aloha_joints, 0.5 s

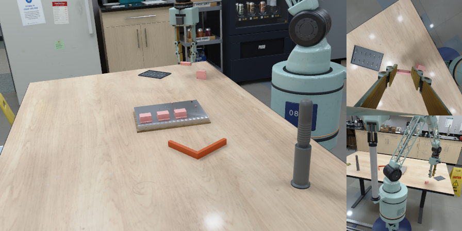R joints 95 25 127 -2 28 -93, -30 -571 105, -2 0 -100, 1 100 0, 53. Torso joints 5. Base. Camera 1643 177 550, -83 -42 -38, -43 90 -6
[1.660, 0.443, 2.222, -0.042, 0.482, -1.618, 0.30, 0.005, 0.000, 0.000, 0.000]

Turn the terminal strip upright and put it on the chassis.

[1.376, 0.440, 2.206, -0.380, 0.630, -0.875, 0.25, 0.005, 0.000, 0.000, 0.000]
